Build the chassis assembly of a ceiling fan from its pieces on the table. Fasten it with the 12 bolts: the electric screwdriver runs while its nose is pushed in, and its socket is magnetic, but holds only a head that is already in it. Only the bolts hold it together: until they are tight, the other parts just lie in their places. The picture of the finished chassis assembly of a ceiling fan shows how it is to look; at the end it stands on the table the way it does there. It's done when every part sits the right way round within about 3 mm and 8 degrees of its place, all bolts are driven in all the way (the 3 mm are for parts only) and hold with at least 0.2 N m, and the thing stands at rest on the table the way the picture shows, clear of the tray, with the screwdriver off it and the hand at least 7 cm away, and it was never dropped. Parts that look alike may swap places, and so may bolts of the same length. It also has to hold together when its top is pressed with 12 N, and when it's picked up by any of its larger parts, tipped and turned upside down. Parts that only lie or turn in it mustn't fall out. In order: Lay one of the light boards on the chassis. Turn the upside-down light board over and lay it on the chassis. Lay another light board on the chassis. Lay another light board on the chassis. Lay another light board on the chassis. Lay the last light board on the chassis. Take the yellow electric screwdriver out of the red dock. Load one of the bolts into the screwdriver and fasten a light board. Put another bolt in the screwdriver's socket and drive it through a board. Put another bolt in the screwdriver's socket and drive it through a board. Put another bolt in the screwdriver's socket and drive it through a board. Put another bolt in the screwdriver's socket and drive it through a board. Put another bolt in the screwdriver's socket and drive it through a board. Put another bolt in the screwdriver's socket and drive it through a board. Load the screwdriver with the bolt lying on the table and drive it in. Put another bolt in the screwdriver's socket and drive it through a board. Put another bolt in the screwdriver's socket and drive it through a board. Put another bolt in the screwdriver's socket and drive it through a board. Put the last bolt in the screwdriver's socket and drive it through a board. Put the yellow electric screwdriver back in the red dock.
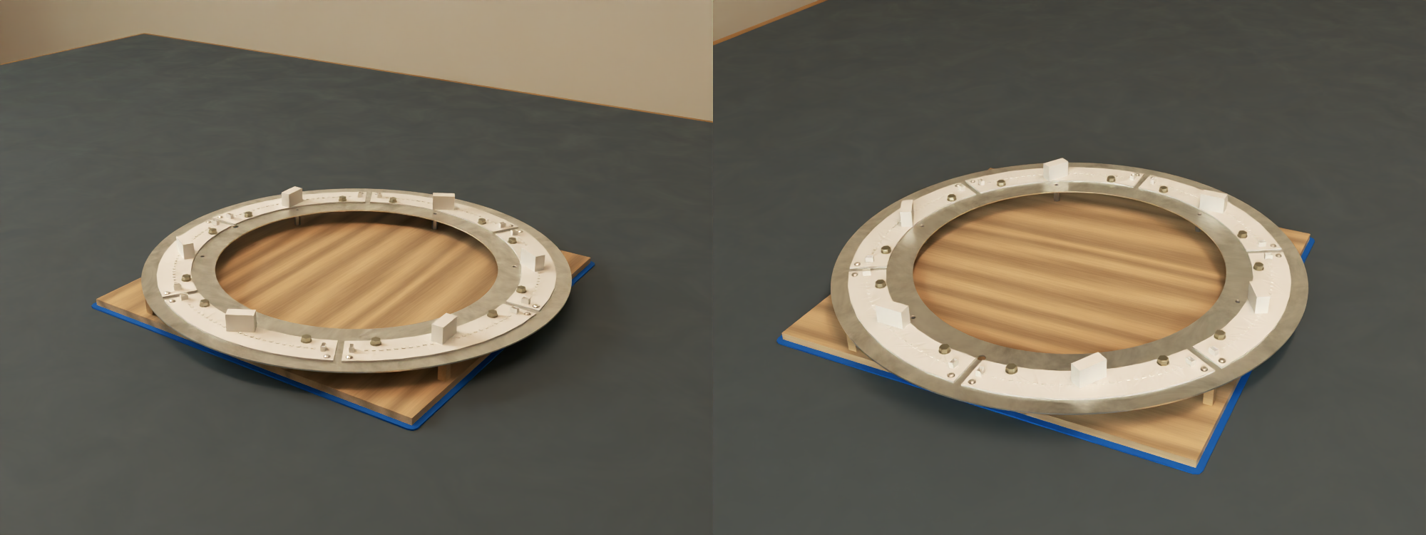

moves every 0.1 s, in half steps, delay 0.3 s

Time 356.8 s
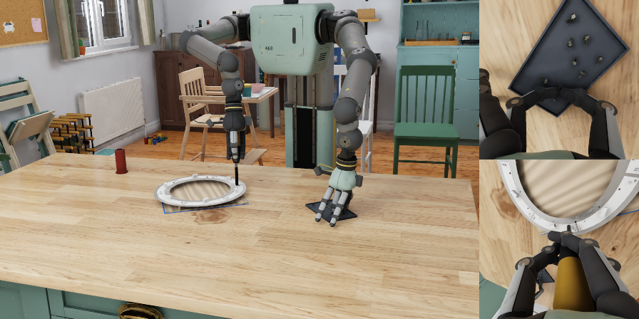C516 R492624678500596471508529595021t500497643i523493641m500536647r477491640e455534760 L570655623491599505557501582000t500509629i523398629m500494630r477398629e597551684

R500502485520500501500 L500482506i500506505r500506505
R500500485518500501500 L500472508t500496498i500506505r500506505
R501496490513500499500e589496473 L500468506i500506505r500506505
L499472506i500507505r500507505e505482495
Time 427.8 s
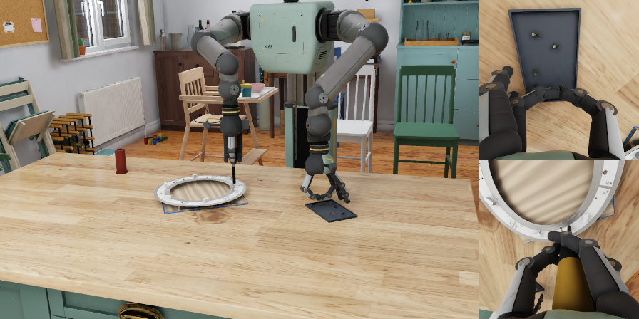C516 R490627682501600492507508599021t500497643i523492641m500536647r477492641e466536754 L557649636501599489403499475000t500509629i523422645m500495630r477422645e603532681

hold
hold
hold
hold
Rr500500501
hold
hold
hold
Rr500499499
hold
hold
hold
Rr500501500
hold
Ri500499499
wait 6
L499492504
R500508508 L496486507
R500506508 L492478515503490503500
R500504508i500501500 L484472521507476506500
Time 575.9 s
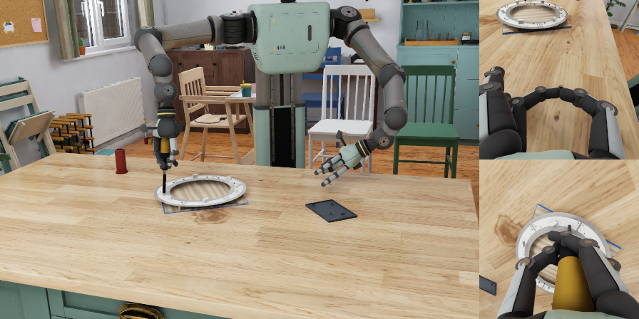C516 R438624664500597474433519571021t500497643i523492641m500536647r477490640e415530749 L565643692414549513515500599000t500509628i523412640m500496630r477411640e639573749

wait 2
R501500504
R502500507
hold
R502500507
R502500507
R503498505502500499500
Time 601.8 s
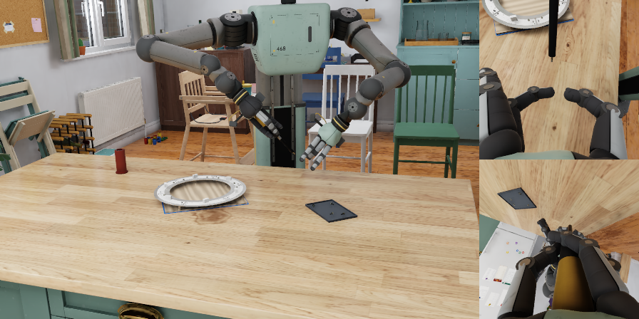C516 R522606689565573479494533594021t500498643i523493642m500537648r477490640e416537749 L554631694432573510515500599013t500516628i523402633m500486630r477398629e643570748

R413510453488486530500
R411508451490486532500e508490484
R409510450490486532500 Li500496496
R409510450490486532500
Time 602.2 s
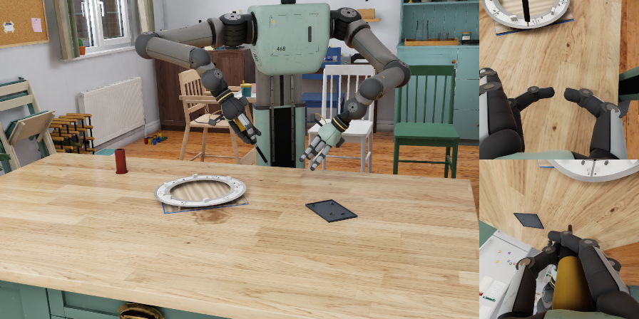C516 R502609678550583477477539589021t500498643i523493641m500537648r477490640e416535748 L554631694432573510515500599013t500516628i523402633m500486630r477398629e643570748

R411514453492484533500
R413514451494484533500
R413512451494486533500
R415510452494484533500 Li500496496
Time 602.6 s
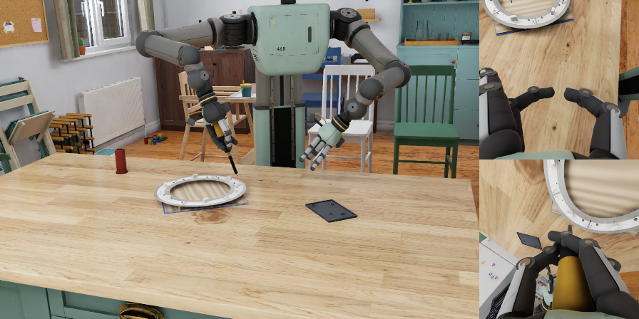C516 R479613665530592475456537582021t500498643i523493641m500537648r477490640e418533745 L554631694432573510515500599013t500516628i523403634m500486630r477398629e643570748

R422508456497486530500e522494469
R432508460498488526500
R450504471497492520500
R469500484499494514500 Li500496497
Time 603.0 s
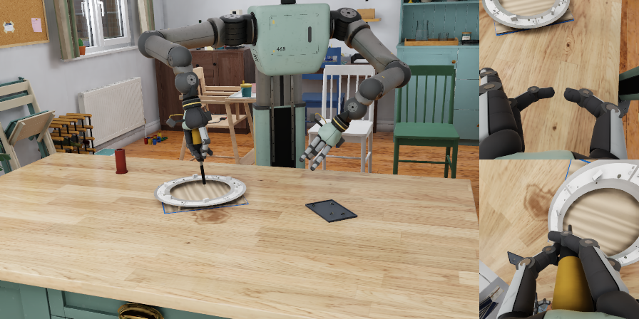C516 R462616656514596474441529575021t500498643i523493641m500537648r477490640e422533739 L554631694432573510515500599013t500516628i523403634m500486630r477398629e643570748

R487498495
hold
Li500496496
R501496502500500502500
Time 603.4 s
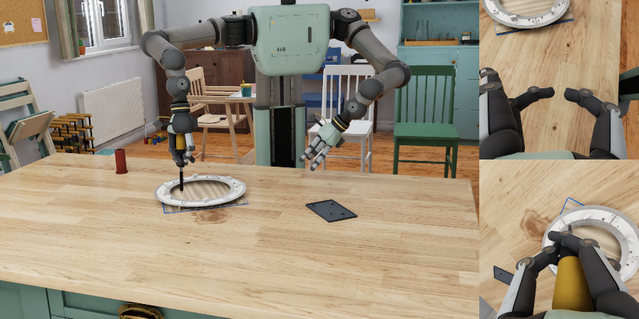C516 R452617650503596474433522571021t500498643i523493641m500537648r477490640e424533736 L554631694432573510515500599013t500516628i523402633m500486630r477398629e643570748

Li500496497
Li500498498
Li500496496
Li500498498
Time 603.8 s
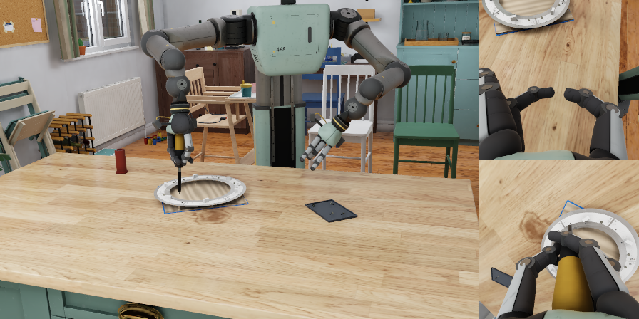C516 R452618650502596474433521571021t500498643i523493641m500537648r477490640e424533736 L554631694432573510515500599013t500516628i523401632m500486630r477398629e643570748

hold
hold
Rt500516491
hold
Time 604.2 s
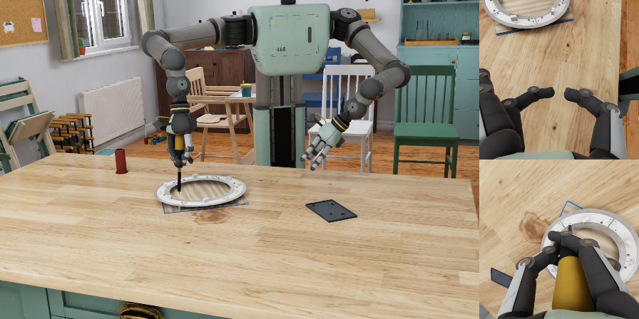C516 R452618650502596474433521571021t500498643i523493641m500537648r477490640e424533736 L554631694432573510515500599013t500516628i523397629m500486630r477398629e643570748

hold
hold
hold
hold
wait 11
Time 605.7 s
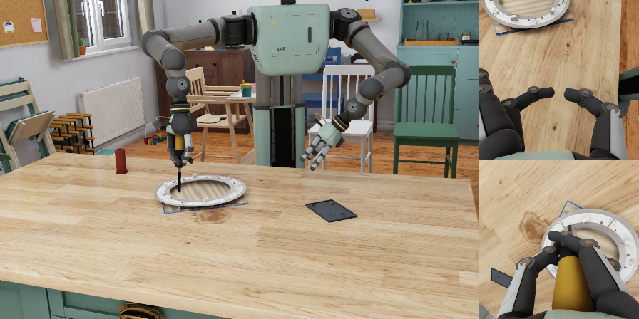C516 R452618650502596474433521571021t500498643i523493641m500537648r477490640e424533736 L554631694432573510515500599013t500516628i523397629m500486630r477398629e643570748

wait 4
R501500502
R501504502
R502512500
R500518498
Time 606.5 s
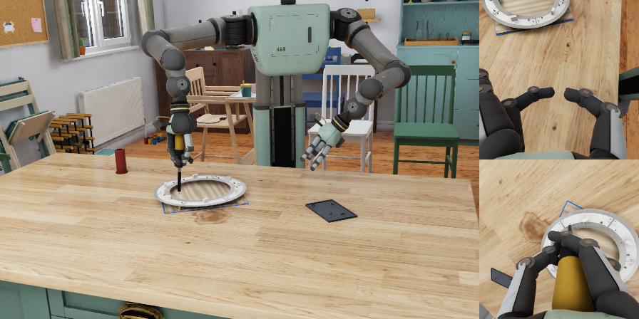C516 R452618650502596474433521571021t500498643i523493641m500537648r477490640e424533736 L554631694432573510515500599013t500516628i523397629m500486630r477398629e643570748

R500516500i500501500
R502510500
R502506500
R501502502
